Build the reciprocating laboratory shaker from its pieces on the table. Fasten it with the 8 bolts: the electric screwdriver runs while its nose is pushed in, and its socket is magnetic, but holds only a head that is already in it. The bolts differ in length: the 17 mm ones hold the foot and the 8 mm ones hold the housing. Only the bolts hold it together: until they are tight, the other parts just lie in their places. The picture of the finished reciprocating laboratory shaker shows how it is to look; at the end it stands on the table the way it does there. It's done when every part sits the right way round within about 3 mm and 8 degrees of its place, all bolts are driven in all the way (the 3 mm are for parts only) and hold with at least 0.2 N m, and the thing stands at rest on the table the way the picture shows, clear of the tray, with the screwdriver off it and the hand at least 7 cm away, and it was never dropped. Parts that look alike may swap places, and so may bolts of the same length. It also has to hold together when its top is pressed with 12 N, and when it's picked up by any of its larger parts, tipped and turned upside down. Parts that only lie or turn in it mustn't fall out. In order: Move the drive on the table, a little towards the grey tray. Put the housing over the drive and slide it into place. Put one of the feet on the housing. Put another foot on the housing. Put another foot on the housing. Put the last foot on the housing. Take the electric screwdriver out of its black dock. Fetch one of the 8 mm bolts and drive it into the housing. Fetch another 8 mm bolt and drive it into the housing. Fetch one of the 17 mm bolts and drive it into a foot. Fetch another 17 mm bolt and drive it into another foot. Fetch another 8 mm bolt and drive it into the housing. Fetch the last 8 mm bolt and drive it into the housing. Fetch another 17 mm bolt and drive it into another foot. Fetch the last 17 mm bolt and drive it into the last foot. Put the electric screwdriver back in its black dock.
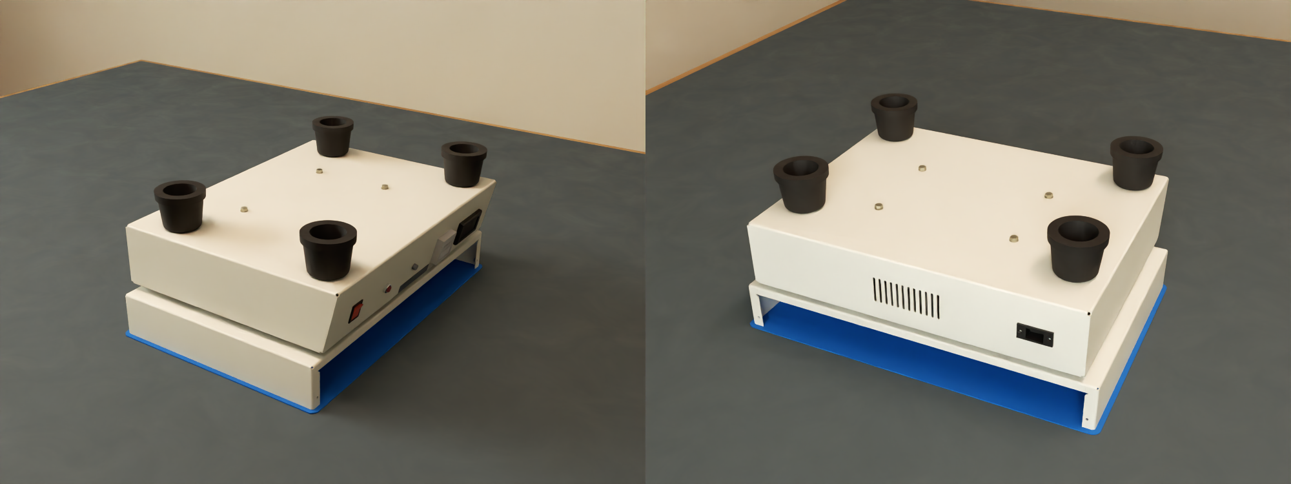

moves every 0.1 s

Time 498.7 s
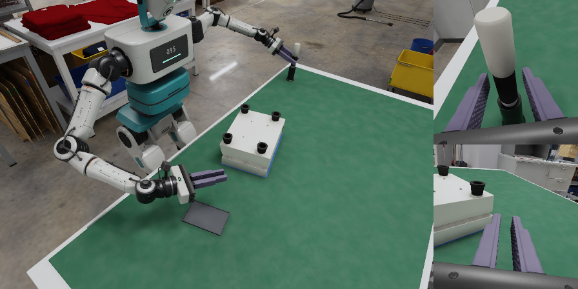C543 R510678400592514536536500407016e381657408 L621680619582545464460499408050e495624641

hold
hold
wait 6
L498499501
L495497502
L491495504
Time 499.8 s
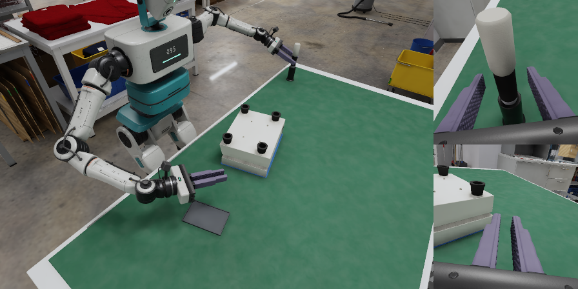C543 R510678400592514536536500407016e381657408 L619679620582545465461499408064e494624641

L486492506
L481489508
L477487510
L476487510
L478488509500500500500
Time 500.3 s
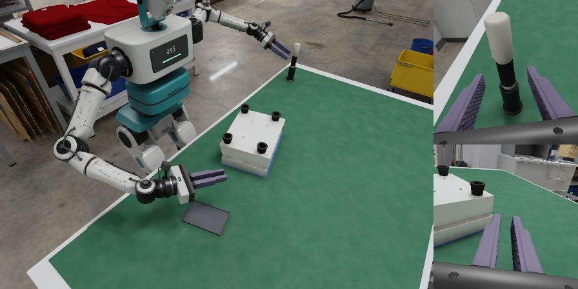C543 R510678400592514536536500407016e381657408 L608673625582545465461500408064e483620644

L483491507
L489494505
L494497503
hold
hold
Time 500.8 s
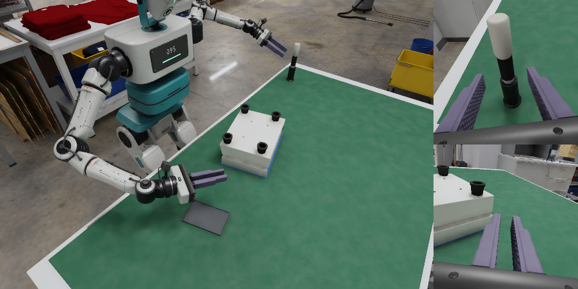C543 R510678400592514536536500407016e381657408 L603670627582545465461500408064e477618644

hold
hold
hold
hold
hold
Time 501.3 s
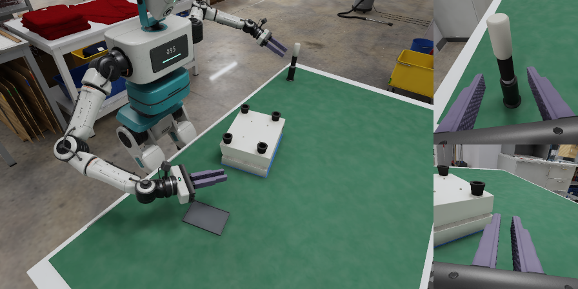C543 R510678400592514536536500407016e381657408 L604671627582545465461500408064e477618644

hold
hold
hold
hold
hold
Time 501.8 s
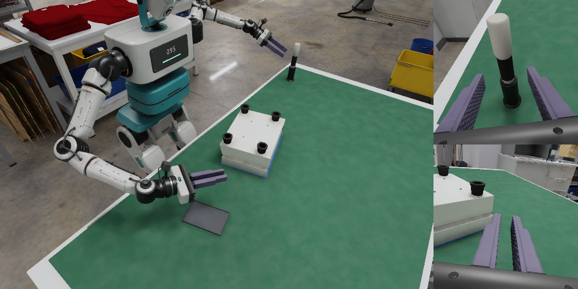C543 R510678400592514536536500407016e381657408 L604671627582545465461500408064e477618644

done
